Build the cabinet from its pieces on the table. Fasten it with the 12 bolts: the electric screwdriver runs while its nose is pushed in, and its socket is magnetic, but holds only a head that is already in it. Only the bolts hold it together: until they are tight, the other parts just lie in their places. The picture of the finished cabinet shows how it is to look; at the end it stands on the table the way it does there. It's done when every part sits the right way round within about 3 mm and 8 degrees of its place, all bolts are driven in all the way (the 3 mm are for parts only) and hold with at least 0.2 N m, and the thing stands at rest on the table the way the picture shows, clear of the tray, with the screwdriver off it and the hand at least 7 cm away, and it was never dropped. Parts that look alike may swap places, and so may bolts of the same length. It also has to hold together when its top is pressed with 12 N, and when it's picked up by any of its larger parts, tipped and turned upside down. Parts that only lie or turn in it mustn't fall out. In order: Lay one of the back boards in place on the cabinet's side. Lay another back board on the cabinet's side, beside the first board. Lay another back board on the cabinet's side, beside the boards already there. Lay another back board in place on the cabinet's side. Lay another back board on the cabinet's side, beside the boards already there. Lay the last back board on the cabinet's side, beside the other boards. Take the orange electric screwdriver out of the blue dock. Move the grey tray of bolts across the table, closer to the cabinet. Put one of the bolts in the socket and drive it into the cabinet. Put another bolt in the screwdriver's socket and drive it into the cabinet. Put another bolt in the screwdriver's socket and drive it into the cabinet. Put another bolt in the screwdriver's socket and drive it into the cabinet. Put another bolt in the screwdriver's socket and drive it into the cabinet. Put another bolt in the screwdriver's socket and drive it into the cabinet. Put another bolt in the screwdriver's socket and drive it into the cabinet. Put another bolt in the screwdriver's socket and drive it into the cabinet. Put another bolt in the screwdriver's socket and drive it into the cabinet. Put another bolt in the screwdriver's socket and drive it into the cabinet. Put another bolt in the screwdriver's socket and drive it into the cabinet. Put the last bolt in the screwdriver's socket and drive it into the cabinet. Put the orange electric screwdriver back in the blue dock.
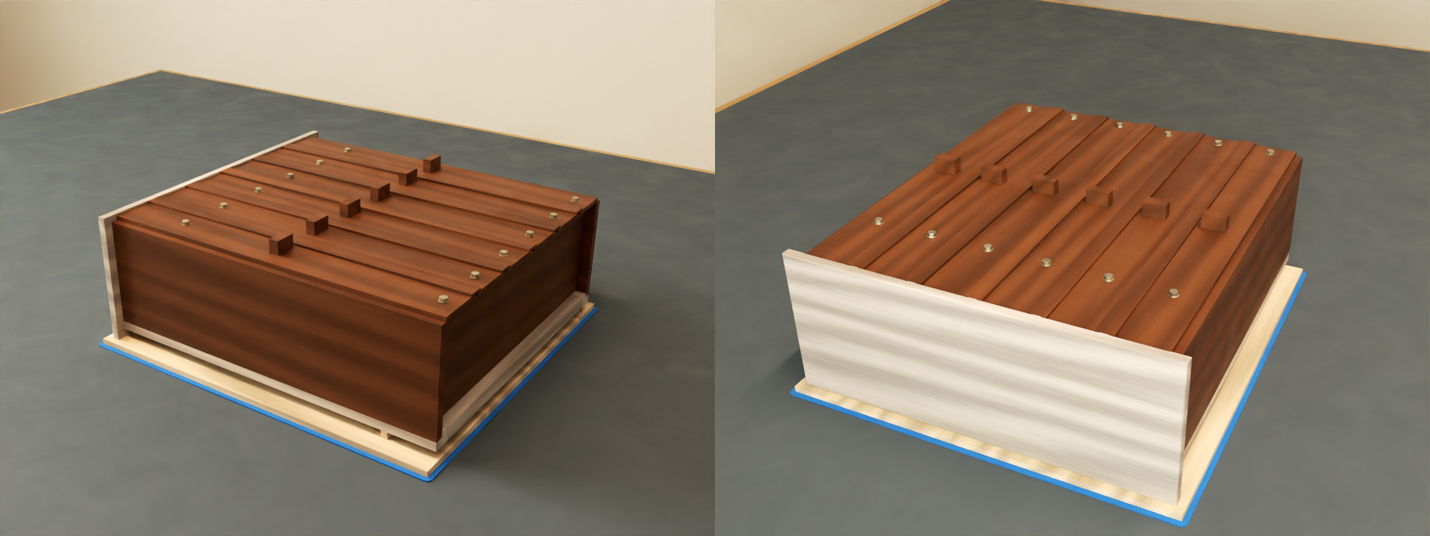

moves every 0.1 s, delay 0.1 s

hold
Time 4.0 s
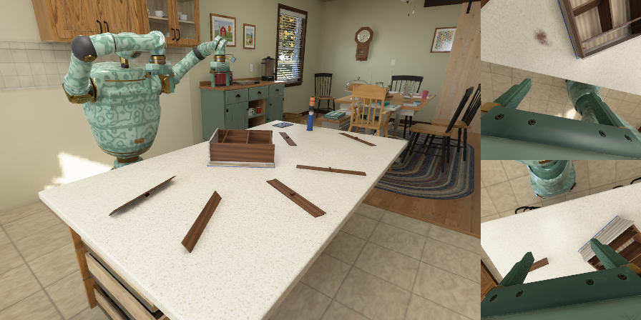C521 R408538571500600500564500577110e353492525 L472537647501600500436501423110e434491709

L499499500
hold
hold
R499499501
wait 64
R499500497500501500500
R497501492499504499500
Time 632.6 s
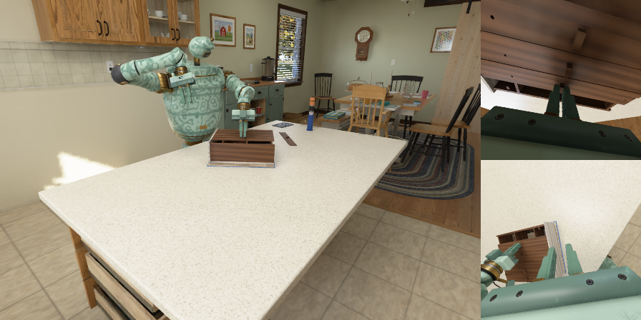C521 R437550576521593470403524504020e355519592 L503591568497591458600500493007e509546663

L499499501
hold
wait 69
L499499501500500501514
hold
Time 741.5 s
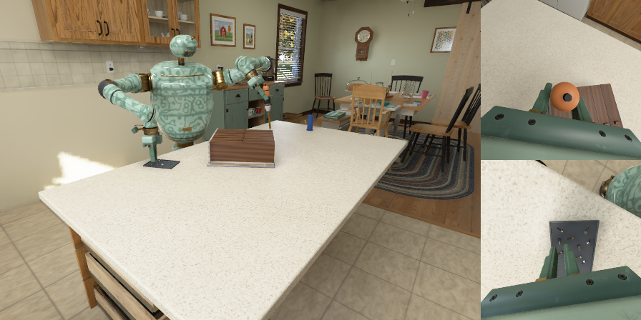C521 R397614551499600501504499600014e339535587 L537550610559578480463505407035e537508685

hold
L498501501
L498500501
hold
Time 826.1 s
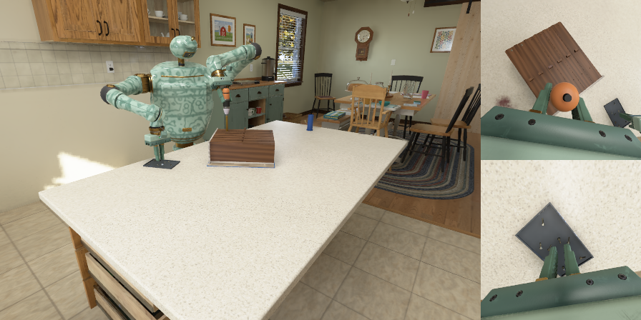C521 R403615554500600500435499424014e341542586 L483552602533585460422500437035e518488670

hold
hold
hold
L501504500
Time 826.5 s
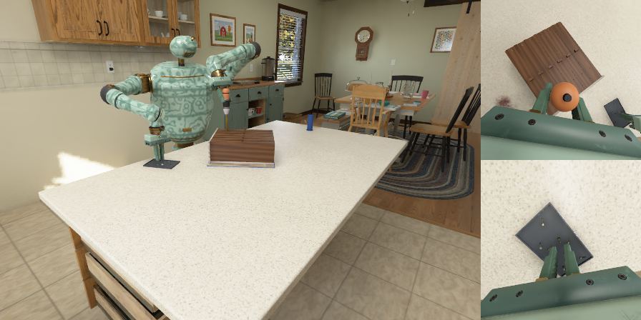C521 R403615554500600500435499424014e341542586 L483553602533585460422501437035e518488670

hold
L501504500
hold
L501505500
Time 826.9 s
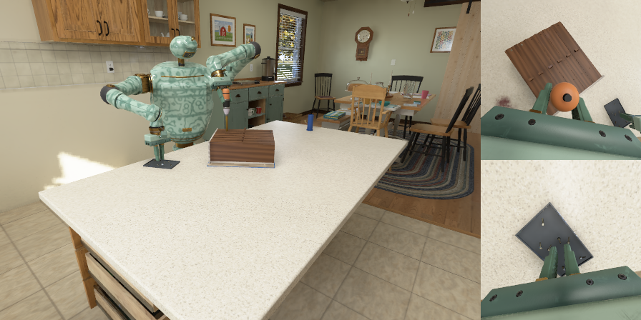C521 R403615554500600500435499424014e341542586 L483553602533585459422500437035e518488670

hold
hold
hold
hold
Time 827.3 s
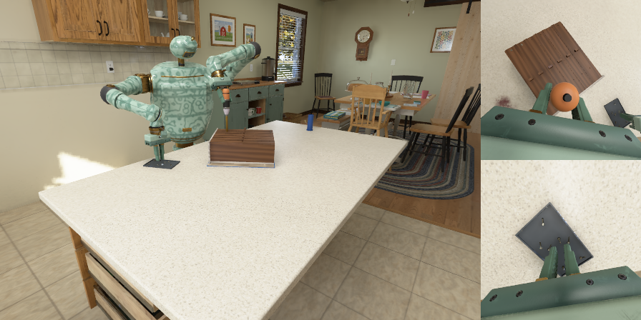C521 R403615554500600499435499424014e341542586 L483553602533585459422500437035e518488670

hold
hold
hold
hold
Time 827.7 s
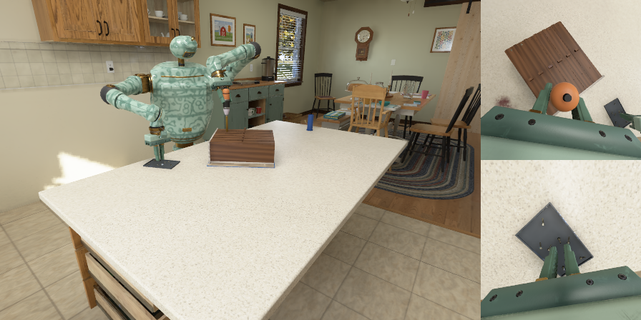C521 R403615554500600500435499424014e341542586 L483553602533585459422500437035e518488670

hold
hold
L500504500
hold
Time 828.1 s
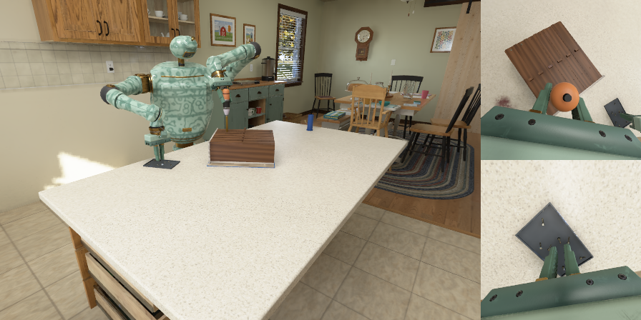C521 R403615554500600500435499424014e341542586 L483553602533585459422500437035e518488670

hold
L501505500
hold
hold
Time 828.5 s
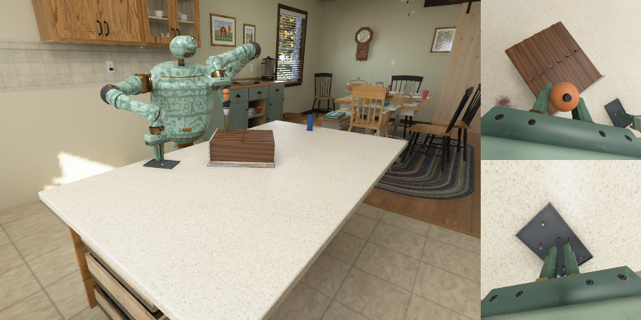C521 R403614554500600499435499424014e341542586 L483553602533585459422500437035e518488670

hold
hold
hold
L501504500
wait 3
R500500500500501500497
R501504500500503500500
R501507500500505500500
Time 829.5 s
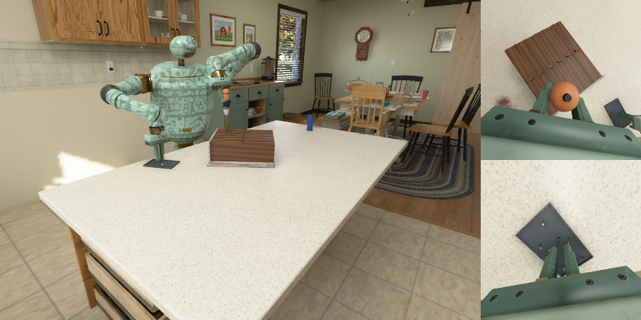C521 R403615554500600499434499425011e341542586 L483553602533585459422500437035e518489670

R501510500500506500500
R501511501500506500500 L500505500
R501509500
R500506499500501500500
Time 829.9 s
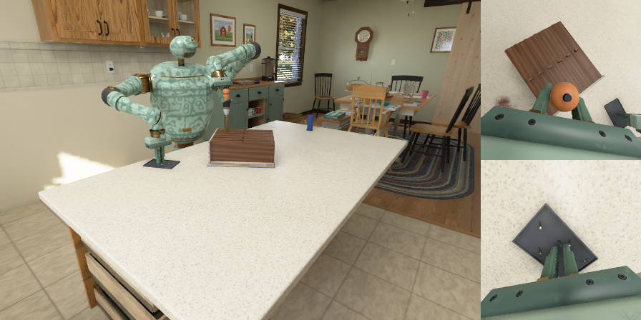C521 R404619554500600500428500430011e342545586 L483553602533585459422501437035e518488669

R500504500500500500503 L501504500
R500503500500500500503
R500501500500500500497
hold
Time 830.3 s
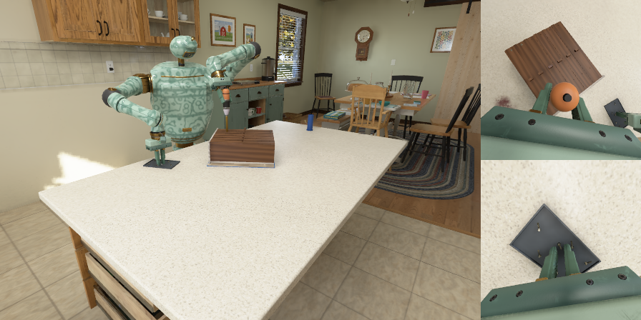C521 R404620554500600500428500430014e342545586 L483553602533585459422500437035e518488670

R500501500500500500497 L501505499
hold
R500501500500500500497
hold
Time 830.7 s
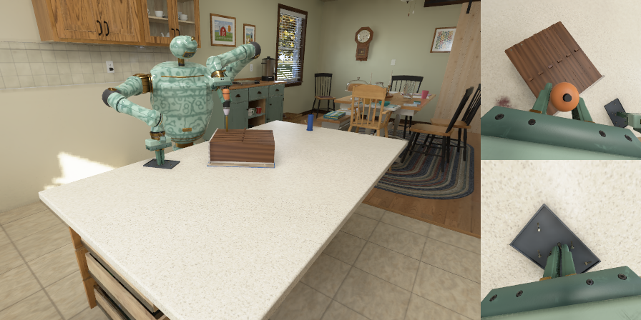C521 R404620554500600500428500430002e342545586 L483553602533585459422501437035e518489669

hold
hold
hold
R500501500500500500506
hold
L501504500
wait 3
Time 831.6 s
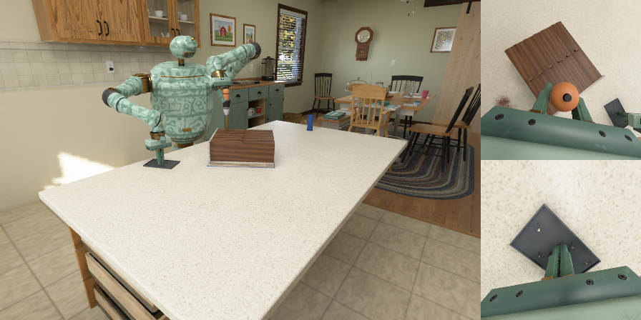C521 R404620554500600500428500430002e342545586 L483553602533585459422500437035e518489670

L500505500
hold
hold
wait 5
R501497500 L501501499501503500500
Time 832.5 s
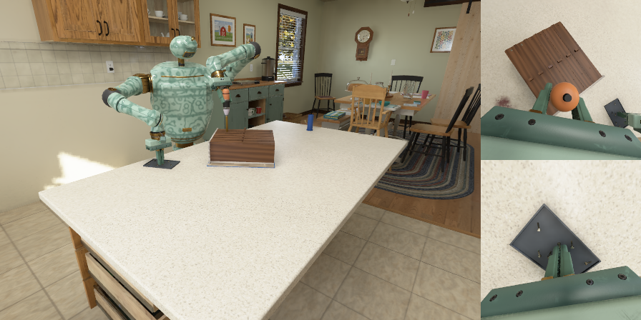C521 R404620554500600500428500430002e342545586 L483553602533585459422501437035e518488669

R502492502501499499500 L501496499501507500500
R506485506502494494500 L497489498500514500500
R512481512503489489500 L490483496499522500500
R520480520504483482500 L478478492499529500500
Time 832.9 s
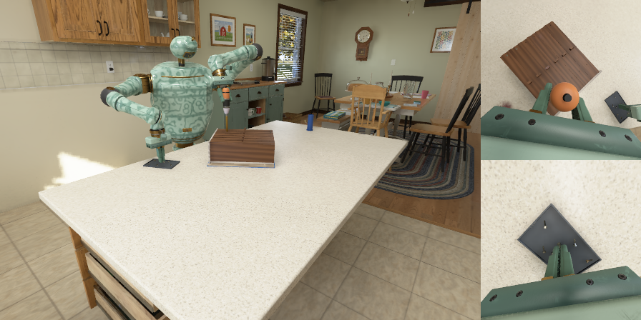C521 R407615556508600502435507425002e339544587 L481549600524585454411501455035e522491672

R527483528504478475500 L469484489500534500500
R532486531503475470500 L461491484500536500500
R534486532502475469500 L455496482500536501500
R535486532499476467500 L453499483500537501500
